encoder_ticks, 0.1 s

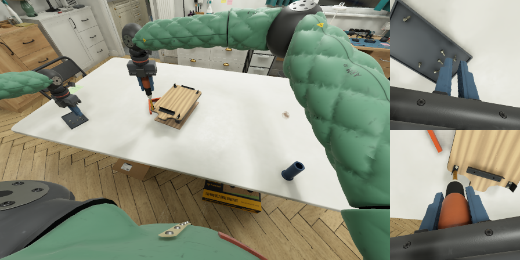R joints 102 -9 -99 80 -76 80 69, 653 388 218, -2 2 -100, 31 -95 -3, 34. L joints 39 96 -58 97 92 -71 3, 548 808 52, 0 0 -100, 0 -100 0, 11. Torso joints 606. Camera 136 29 602, 63 15 -76, 24 -97 1
3204,1941,925,2955,1184,2959,2835,34,2496,3143,1387,3157,3098,1244,2077,11,606

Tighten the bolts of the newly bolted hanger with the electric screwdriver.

3204,1940,925,2953,1184,2960,2835,0,2494,3143,1386,3158,3098,1247,2077,11,606
